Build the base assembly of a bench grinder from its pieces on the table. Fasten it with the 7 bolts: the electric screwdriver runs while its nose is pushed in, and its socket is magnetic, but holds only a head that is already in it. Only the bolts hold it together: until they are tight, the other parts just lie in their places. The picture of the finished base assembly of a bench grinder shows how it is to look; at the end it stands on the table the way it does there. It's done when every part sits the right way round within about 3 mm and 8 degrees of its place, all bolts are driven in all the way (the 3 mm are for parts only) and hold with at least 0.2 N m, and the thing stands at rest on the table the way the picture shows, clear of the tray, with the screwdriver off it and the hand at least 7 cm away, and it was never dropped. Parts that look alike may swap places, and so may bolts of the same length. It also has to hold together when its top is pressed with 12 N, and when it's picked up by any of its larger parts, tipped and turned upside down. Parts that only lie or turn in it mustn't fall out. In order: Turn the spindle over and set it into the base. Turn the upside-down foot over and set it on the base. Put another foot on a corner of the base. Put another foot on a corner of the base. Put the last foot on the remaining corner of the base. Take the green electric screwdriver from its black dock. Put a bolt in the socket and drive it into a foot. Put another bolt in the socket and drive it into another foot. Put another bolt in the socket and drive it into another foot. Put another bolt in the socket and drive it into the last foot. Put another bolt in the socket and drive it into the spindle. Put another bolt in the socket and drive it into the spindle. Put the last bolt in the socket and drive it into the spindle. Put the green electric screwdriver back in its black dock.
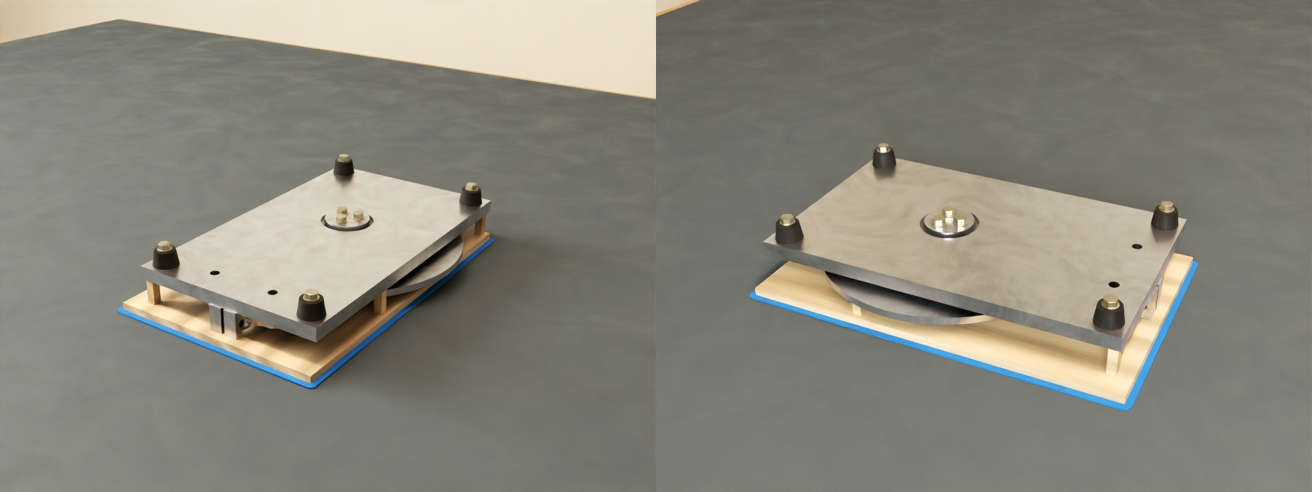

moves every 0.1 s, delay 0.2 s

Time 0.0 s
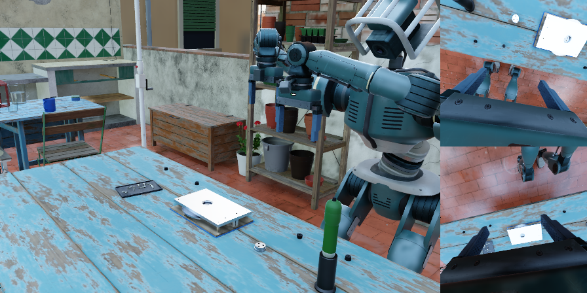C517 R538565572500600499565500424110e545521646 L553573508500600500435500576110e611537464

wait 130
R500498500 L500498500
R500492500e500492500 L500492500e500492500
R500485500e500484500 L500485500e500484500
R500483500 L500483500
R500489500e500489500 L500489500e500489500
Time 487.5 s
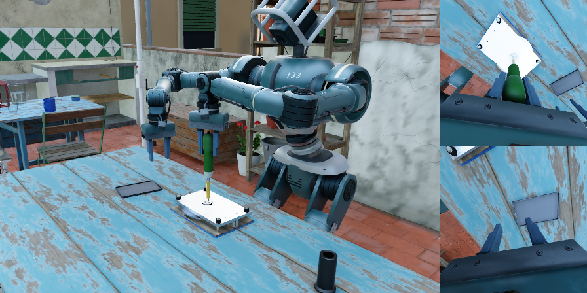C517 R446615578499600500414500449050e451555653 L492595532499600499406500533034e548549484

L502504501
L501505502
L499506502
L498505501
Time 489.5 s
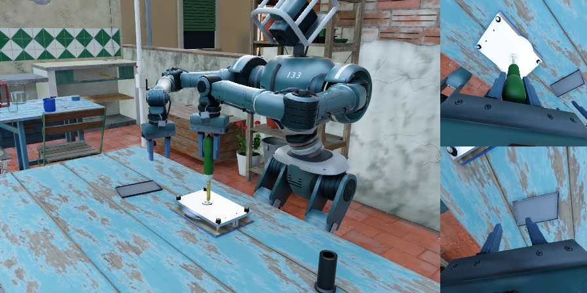C517 R446615578499600500414499449050e451554653 L492597532499600499406499533034e549550483

hold
hold
L501504499
L501505499
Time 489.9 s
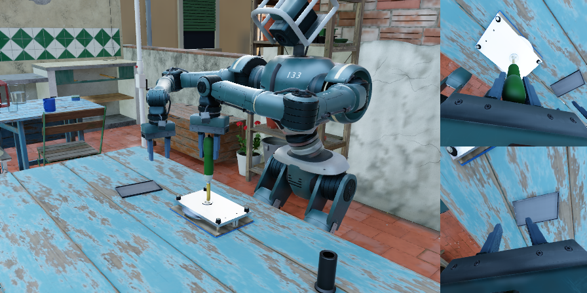C517 R446615578499600500414499449050e451554653 L492598532498600499406499533034e549550484

hold
hold
hold
hold
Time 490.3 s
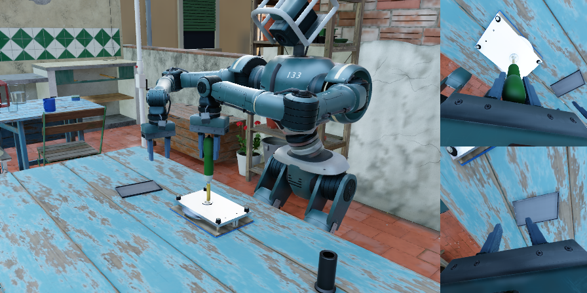C517 R446615578499600500414499449050e451554653 L492598532498600499406499533034e549551483

L501505499
hold
hold
hold
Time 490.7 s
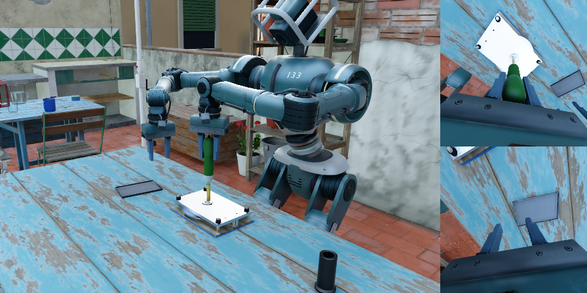C517 R446615578499600500414499449050e451554653 L492598532498600499406499533034e549551483

L501505500
hold
hold
hold
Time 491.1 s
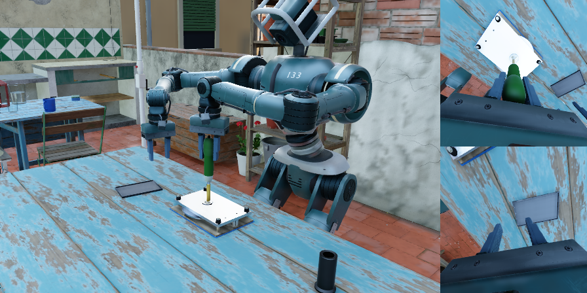C517 R446615578499600500414499449050e451554653 L492599532498600499406499533034e549551483

L501505499
hold
hold
hold
